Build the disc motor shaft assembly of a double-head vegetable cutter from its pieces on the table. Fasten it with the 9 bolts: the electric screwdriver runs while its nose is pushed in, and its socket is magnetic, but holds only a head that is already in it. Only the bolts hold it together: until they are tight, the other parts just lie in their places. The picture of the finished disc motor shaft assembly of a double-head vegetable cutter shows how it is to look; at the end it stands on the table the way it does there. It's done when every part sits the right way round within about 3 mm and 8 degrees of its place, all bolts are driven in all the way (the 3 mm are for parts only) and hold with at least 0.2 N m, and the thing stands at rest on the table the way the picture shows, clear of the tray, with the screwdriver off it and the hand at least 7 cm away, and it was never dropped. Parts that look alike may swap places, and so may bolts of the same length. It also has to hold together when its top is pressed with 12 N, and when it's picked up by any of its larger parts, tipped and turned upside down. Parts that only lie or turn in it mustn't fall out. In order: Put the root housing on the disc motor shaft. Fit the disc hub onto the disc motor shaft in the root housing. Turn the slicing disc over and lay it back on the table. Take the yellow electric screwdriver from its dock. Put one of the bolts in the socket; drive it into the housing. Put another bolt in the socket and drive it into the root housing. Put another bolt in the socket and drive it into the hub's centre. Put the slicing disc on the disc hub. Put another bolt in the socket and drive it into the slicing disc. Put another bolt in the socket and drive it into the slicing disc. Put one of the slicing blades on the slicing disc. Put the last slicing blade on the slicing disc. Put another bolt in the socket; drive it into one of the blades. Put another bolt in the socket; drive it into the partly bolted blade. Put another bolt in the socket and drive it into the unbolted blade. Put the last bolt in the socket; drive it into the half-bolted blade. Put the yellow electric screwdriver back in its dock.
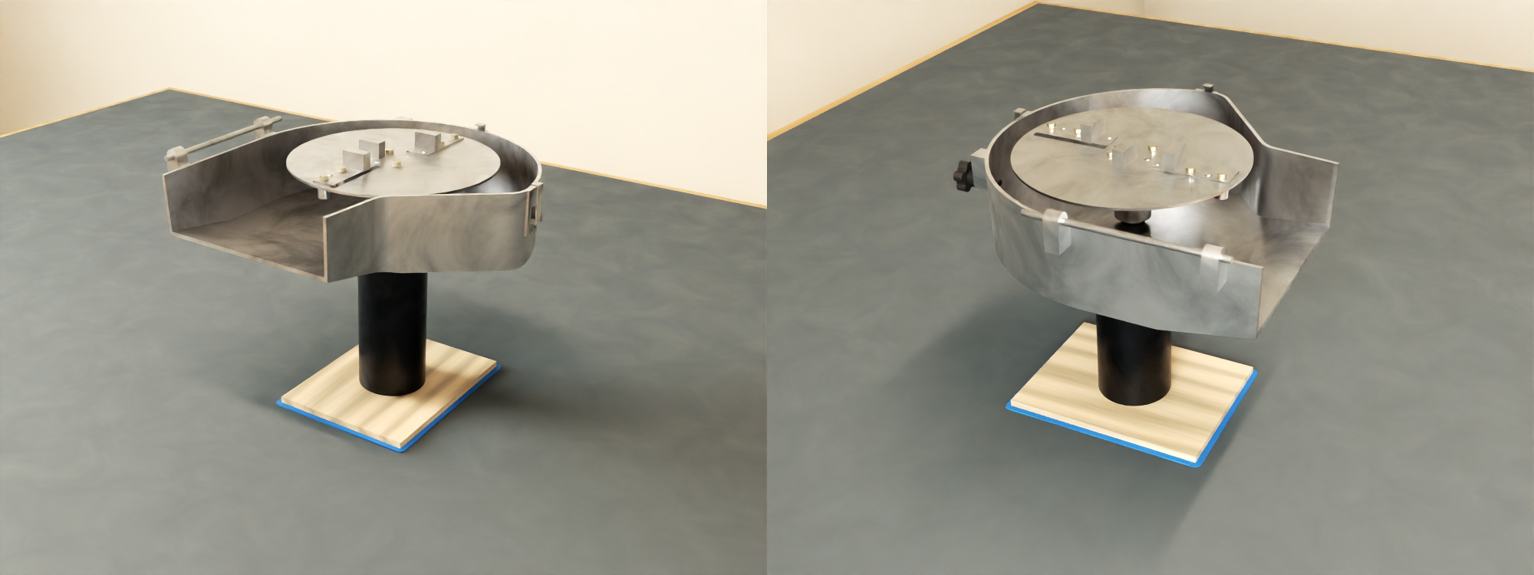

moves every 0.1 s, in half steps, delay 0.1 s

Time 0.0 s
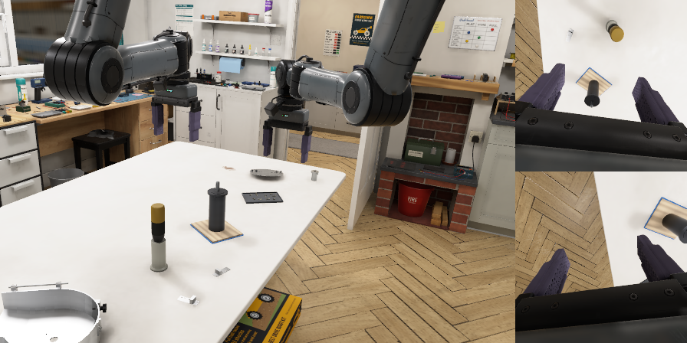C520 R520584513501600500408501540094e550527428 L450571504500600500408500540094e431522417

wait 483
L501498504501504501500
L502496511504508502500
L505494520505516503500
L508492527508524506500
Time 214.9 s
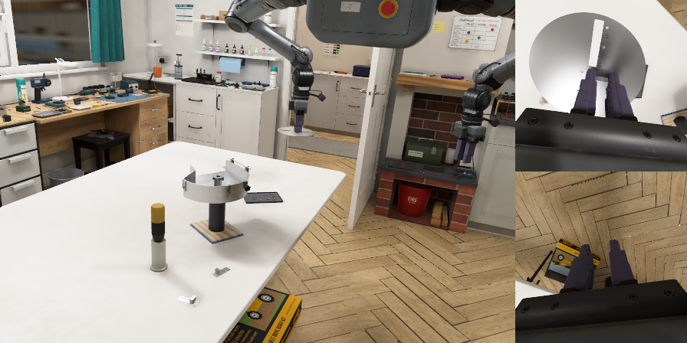C520 R684604600500600501532501405025e717489552 L543602669500600501500501400017e480495661

hold
hold
L500498500
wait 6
L500504500
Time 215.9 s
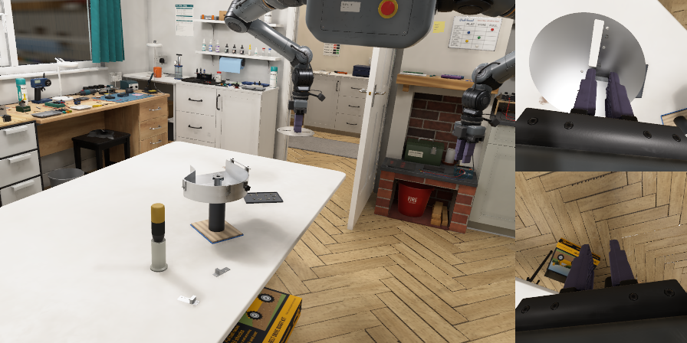C520 R684604601500600500532500405025e717489552 L543602669500600501500501400017e480495661

L499514501
L500528500
L500546500
L501564499
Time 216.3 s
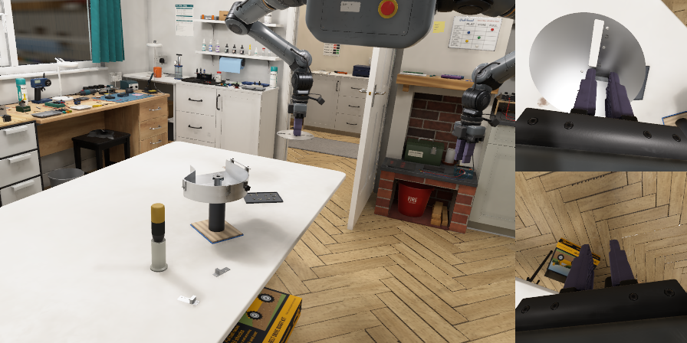C520 R684604601500600500532500405025e717489552 L543607669500600500500500400017e481496661

L501580499
L501590499
L501592499
L500590500
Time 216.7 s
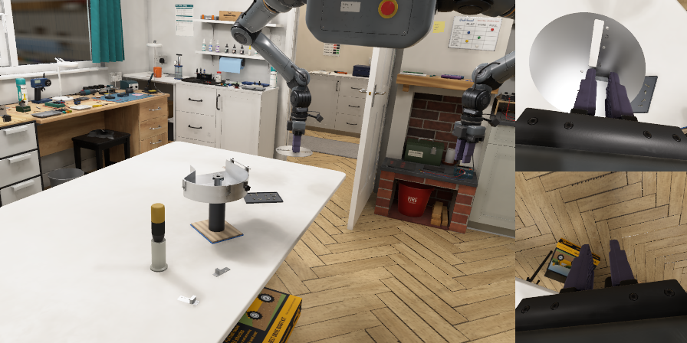C520 R684604601500600500532500405025e717489552 L544626669500600500500500400017e487505660

L501590501
L500586500
L501580499
L500568500
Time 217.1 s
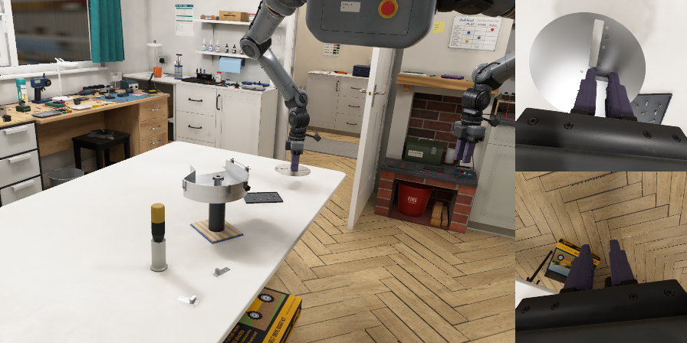C520 R684604600500600500532500405025e717489552 L544646668500600500500500400017e496517657

L499554501
L499538501
L501524501
L500514500
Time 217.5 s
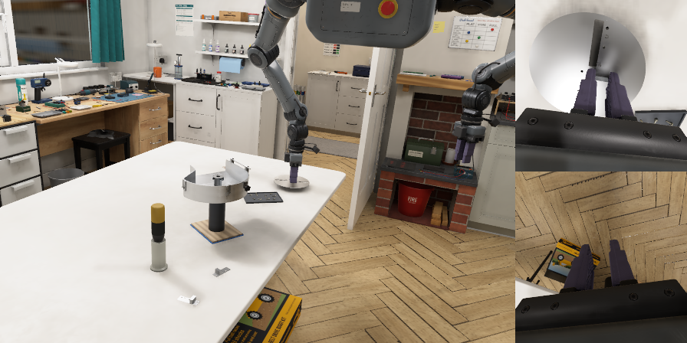C520 R684604600500600500532500405025e717489552 L544658669500600500500500400017e503525654

L499508501
L497504503
L500502503
hold
hold
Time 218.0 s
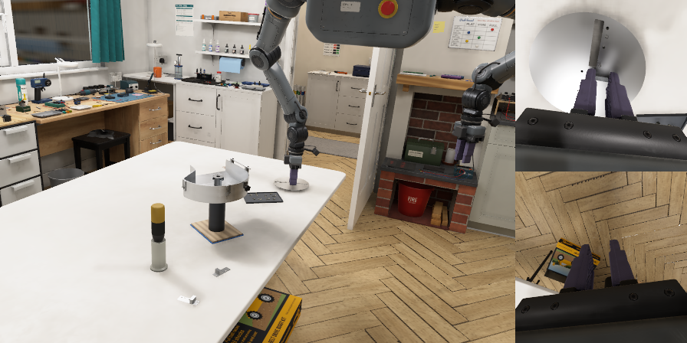C520 R684604600500600500532500405025e717489552 L544659669500600500500500400017e505526653

hold
hold
hold
L501504501500500500515
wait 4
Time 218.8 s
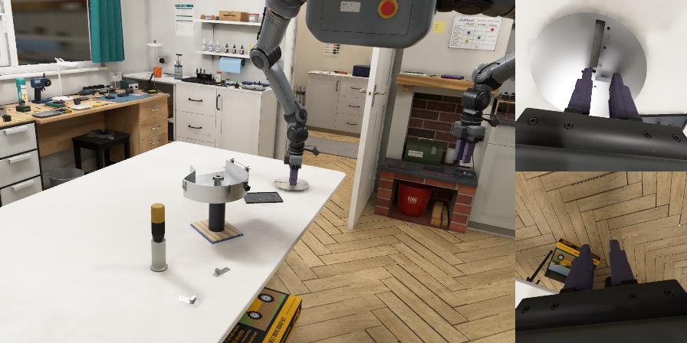C520 R684604601500600500532500405025e717489552 L544660669500600500500500400032e506527653

hold
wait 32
L500494500
L500484500
L499468501
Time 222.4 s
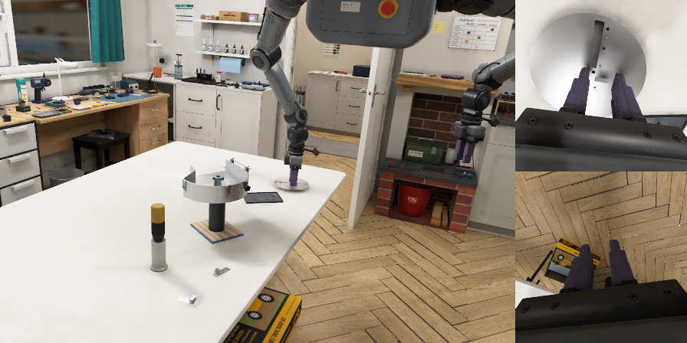C520 R684604600500600500532500405025e717489552 L544659669500600500500500400032e505526653

L498454504500496500524
L498438507500492500500
L499426511500488500500
L499418511500484500500
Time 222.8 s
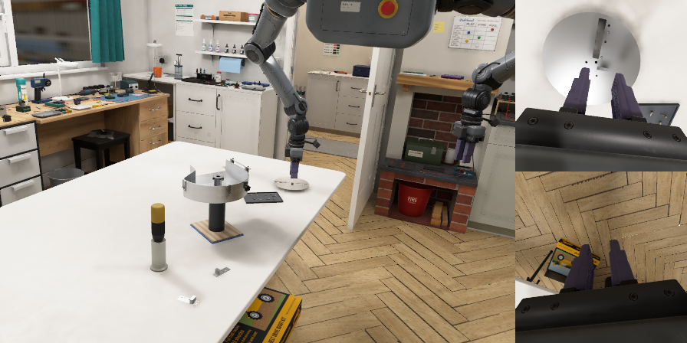C520 R684604600500600500532500405025e717489552 L544649669500600501503501400032e498520656

L499414511500482500500
L499410514499482501500
L498410515499480501500
L498410515500480500500e471452510
